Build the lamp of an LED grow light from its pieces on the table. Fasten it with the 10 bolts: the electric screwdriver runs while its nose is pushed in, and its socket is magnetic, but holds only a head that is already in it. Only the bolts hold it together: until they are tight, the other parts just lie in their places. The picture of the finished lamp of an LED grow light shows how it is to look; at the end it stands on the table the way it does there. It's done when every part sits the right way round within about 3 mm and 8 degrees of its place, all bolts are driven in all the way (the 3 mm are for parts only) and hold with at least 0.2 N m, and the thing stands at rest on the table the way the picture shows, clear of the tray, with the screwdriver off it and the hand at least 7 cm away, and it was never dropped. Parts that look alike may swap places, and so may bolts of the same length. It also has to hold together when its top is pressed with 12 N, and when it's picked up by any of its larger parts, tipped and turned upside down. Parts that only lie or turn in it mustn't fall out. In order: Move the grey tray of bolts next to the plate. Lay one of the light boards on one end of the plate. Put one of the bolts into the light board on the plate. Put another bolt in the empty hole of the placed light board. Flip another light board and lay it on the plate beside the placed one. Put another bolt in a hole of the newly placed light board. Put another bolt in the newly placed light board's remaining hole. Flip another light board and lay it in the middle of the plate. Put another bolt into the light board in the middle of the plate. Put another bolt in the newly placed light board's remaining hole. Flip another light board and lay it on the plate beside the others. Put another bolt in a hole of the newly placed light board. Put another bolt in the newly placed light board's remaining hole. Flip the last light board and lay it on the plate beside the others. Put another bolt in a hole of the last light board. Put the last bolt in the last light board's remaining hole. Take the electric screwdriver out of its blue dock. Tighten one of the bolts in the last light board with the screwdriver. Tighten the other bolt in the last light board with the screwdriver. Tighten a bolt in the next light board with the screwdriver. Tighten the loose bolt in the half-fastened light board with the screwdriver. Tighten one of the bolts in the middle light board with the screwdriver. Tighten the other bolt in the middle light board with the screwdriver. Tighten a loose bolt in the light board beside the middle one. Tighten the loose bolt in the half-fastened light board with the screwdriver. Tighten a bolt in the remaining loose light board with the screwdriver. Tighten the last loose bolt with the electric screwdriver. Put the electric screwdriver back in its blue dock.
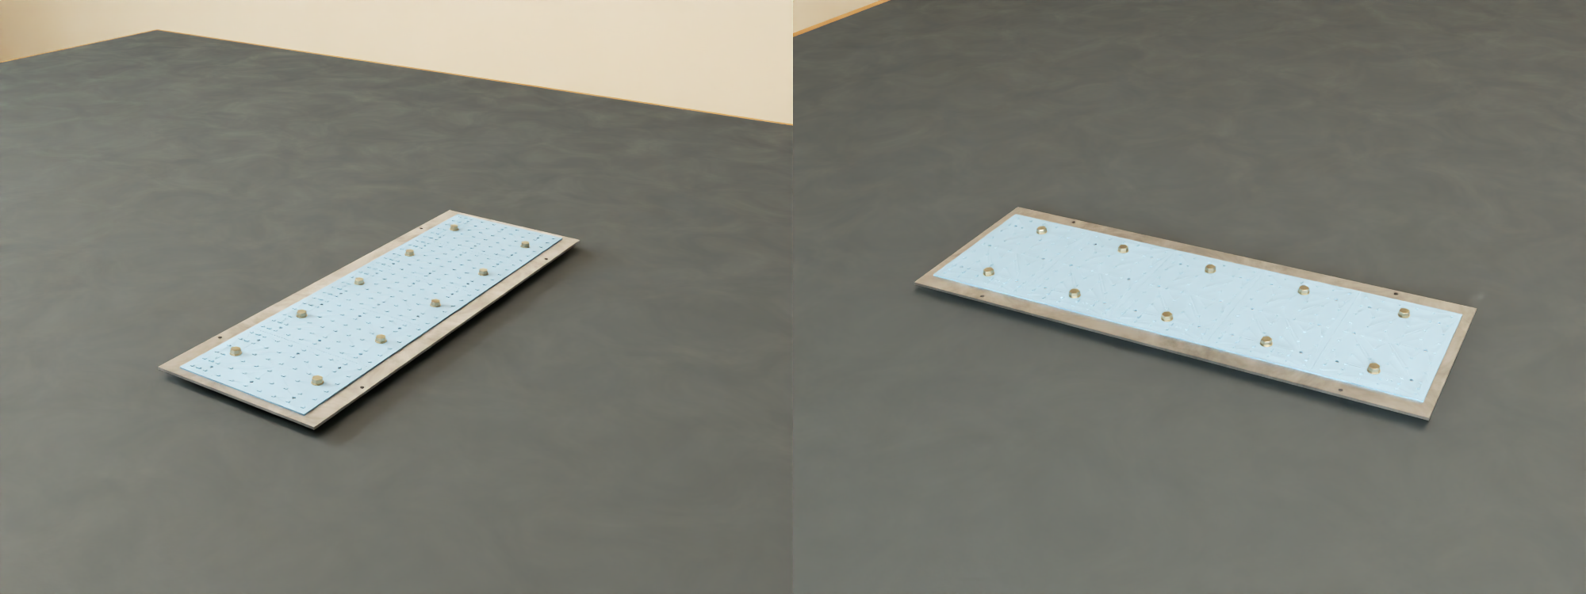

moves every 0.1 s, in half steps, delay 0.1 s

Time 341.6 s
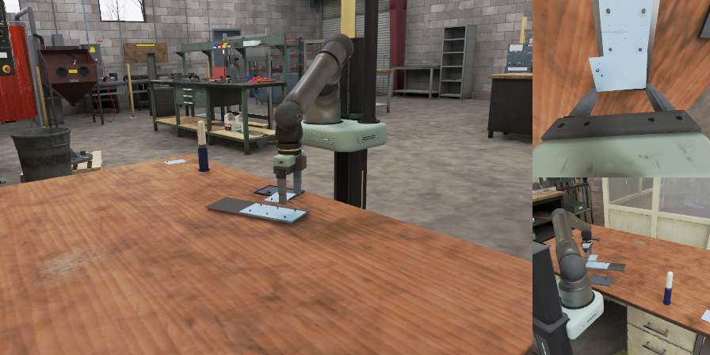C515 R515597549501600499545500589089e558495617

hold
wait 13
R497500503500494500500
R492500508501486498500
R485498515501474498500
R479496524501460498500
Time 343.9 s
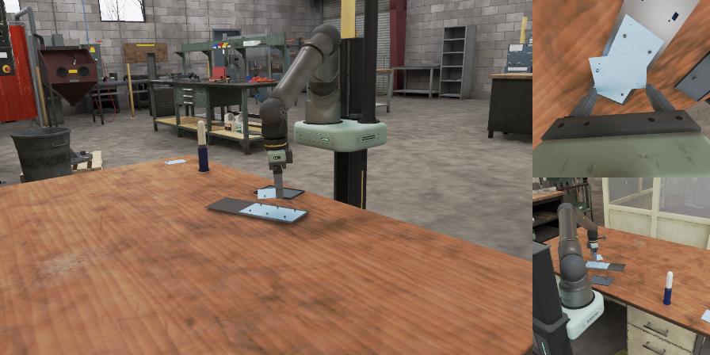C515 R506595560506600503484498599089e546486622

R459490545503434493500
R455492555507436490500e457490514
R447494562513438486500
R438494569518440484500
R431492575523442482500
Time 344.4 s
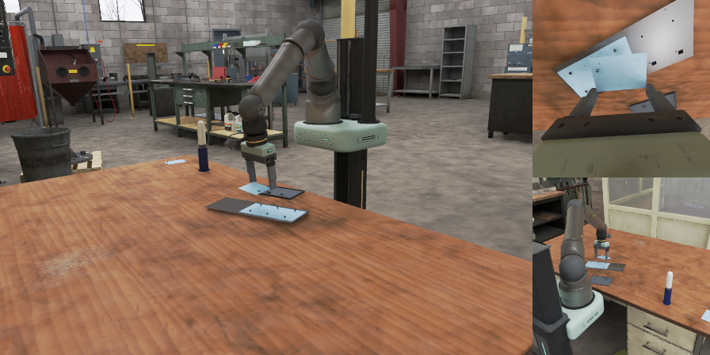C515 R493593576512598515429498570089e532484626

R431490579528444481500
R434492578533446484500
R434496578539448486500
R434502578544450488500
R433502576547454492500e488568482
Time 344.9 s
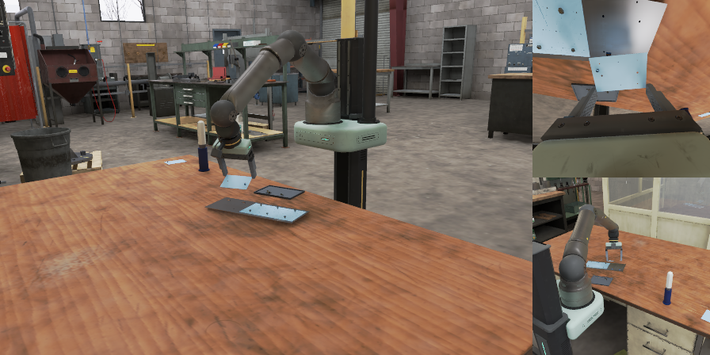C515 R474590598511585551403498524089e520496626

R431500570550456495500
R431502570552458501500
R431502570554462506500
R435500566553464509500
R439502561552466511500
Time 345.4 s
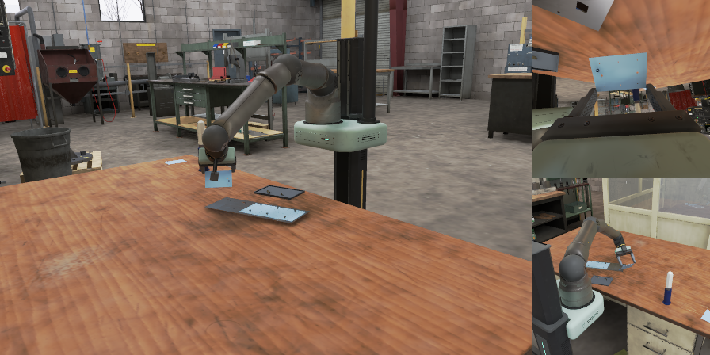C515 R454590618485550585401499484089e519515621

R450506550544470510500
R461512535534476508500
R476518520522484505500
R489522511510492502500
R497518503504498502500
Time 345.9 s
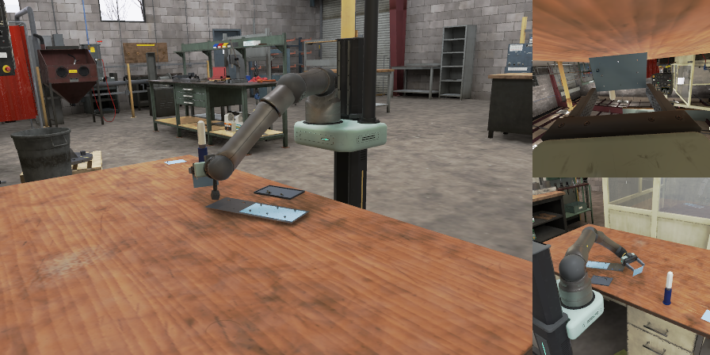C515 R443593629464520591407501463089e521527620

R500514500
R501512498
R501510498
R502506494
R505504489
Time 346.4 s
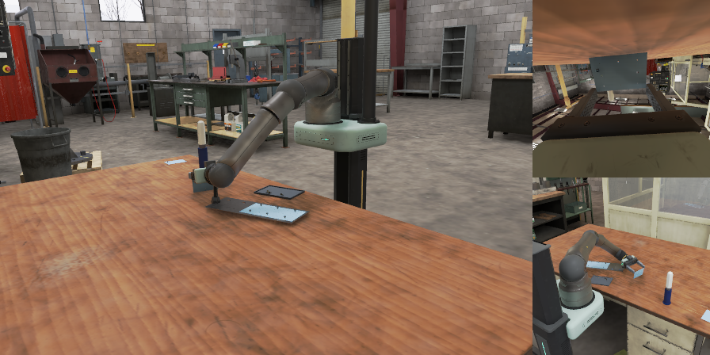C515 R443596628463519591407501463089e521530620

R506504487
R506504487
R506502487
R506502487
R506502487498498499500
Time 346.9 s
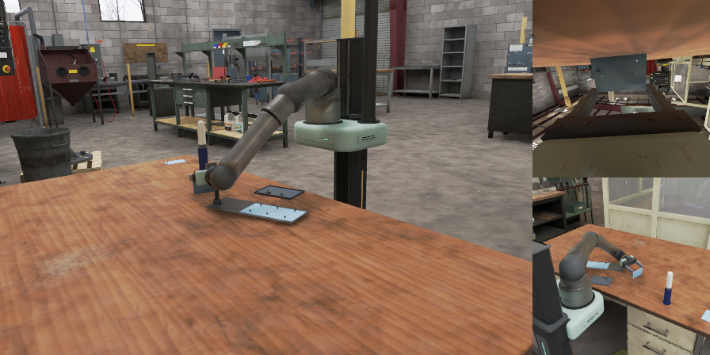C515 R445597625463519591407501463089e521533620

R506504485496498498500
R507504483493500497500
R507506483489502495500
R506506485485500494500
R506508487482500492500
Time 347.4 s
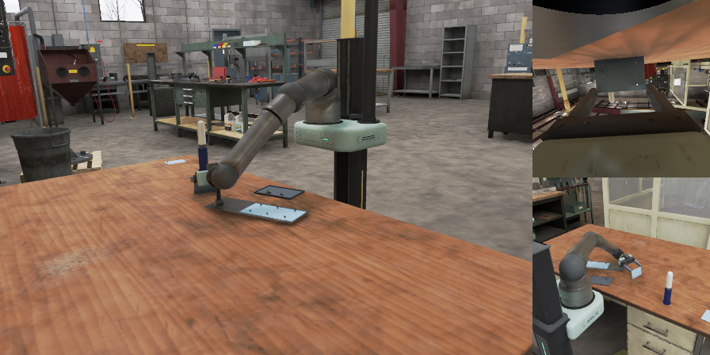C515 R446598621464525590407501462089e521530620

R506508487476500490500
R506510487472500488500
R506510487468500488500
R506512487466500488500
R506512487467502486500
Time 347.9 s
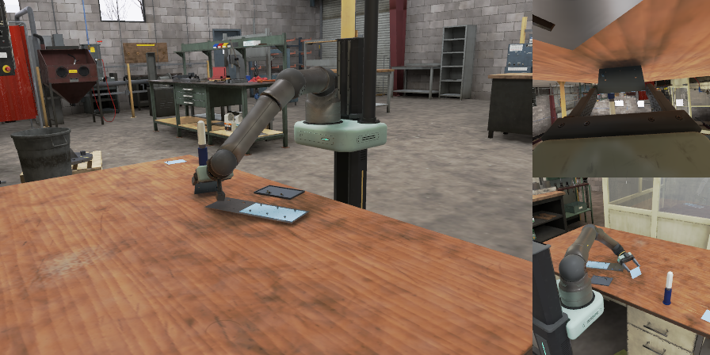C515 R448600617467551580408501461089e520515621

R506512487465502485500e490444513
R505512489465500485500
R505512489467500486500
R504514491464500487500
R503516493462500486500
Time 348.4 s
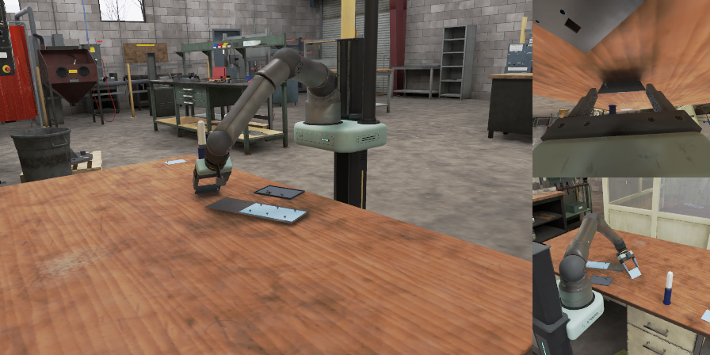C515 R449604614476577559408501462089e516500626

R502516494461500483500
R502518494461500483500
R502516496461500483500
R502514496460500483500
R500512496457500484500
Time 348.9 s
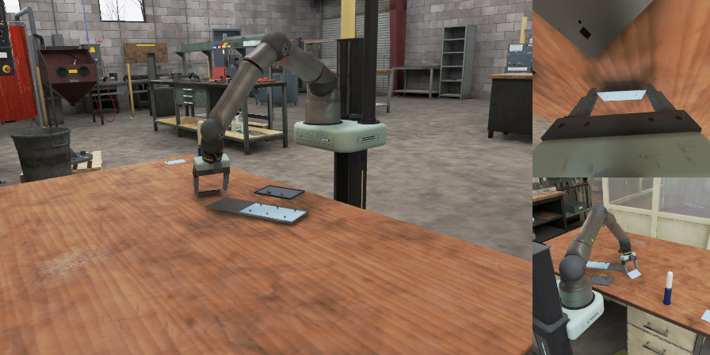C515 R451609612490596527408501461089e505487639

R499512497457500484500
R500508500471500487500
R499504502
hold
hold
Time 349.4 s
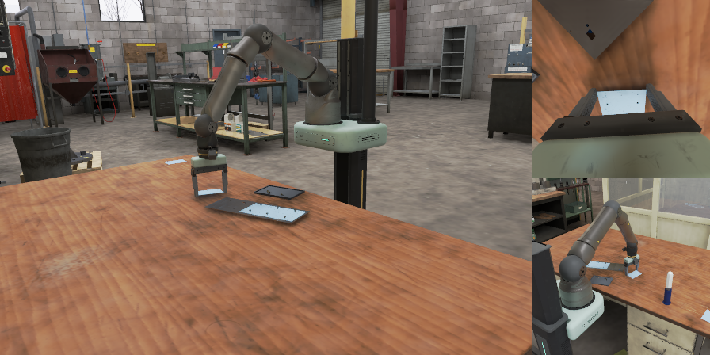C515 R451611611500600502408501461089e495483650

hold
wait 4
R500498500
R497494501
R498484499
R501474498
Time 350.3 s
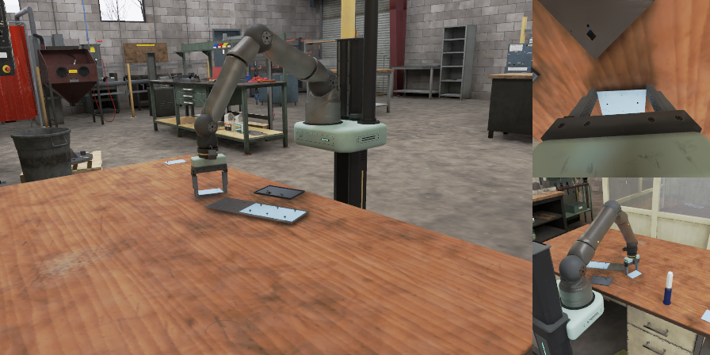C515 R451610611500600502408501461089e495482651

R506470492500496500500
R515468480500492500500
R528466466500484500500
R538466451500478500500
R548472440500472500500
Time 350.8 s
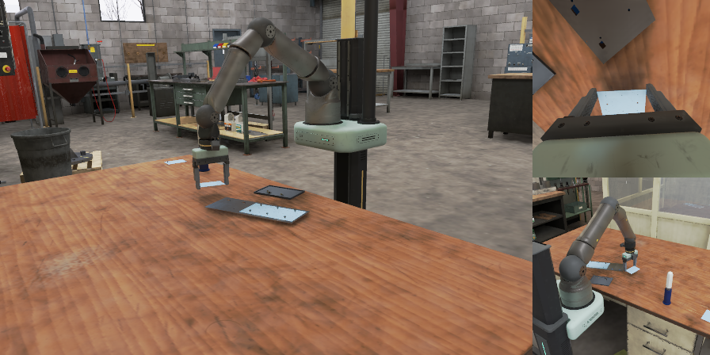C515 R455601606500600502412501453089e500477650

R557480429500468500500
R562490426500466500500
R566498428500466500500e530506465
R564502432498466499500
R563506435498466499500
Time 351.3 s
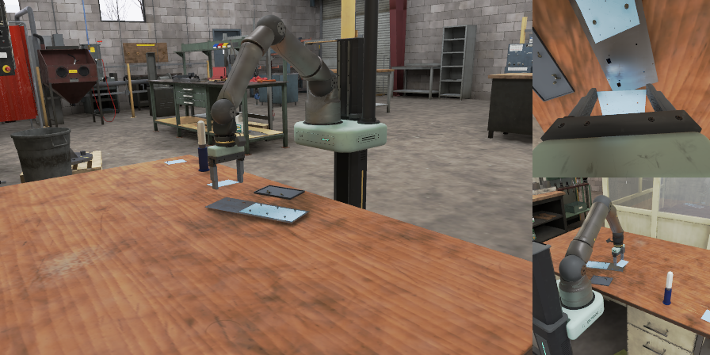C515 R472598586499600501431501428089e508478641

R552514444500472500500
R539518454500478500500
R524522469498486499500
R512524483498492499500
R505520493
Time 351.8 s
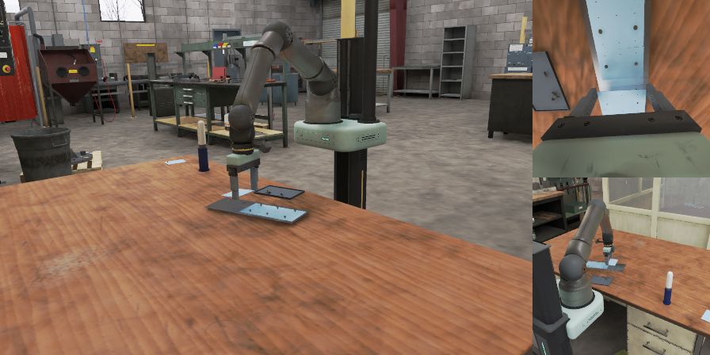C515 R482602573500600501448500415089e511484635

R503512499
R500506500
hold
hold
hold
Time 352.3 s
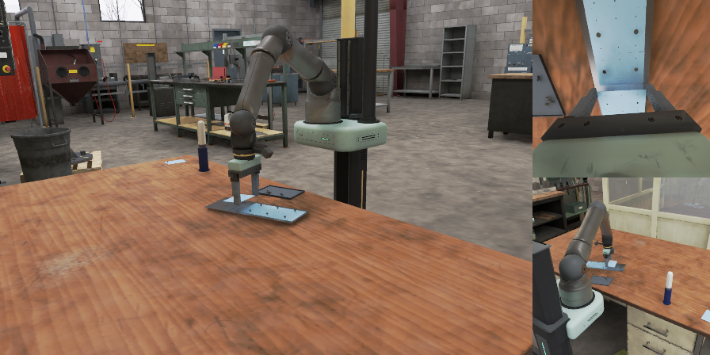C515 R483605573500600500449500414089e511486635

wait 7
R500504500
R500510500502500501500
R500514500
R500516500
R498514499
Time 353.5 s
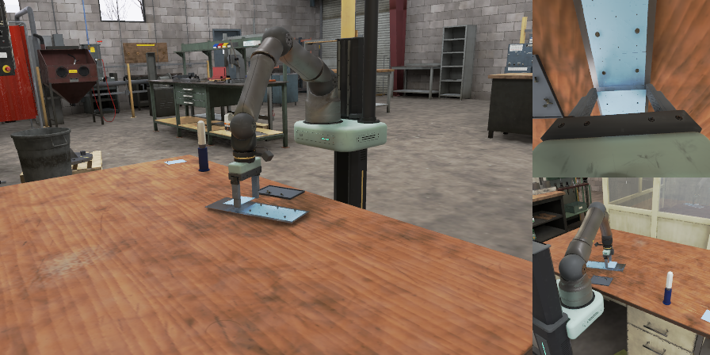C515 R483608573499600501449501414089e511488634

R498514499
R497510501
R499508502
hold
R500504500
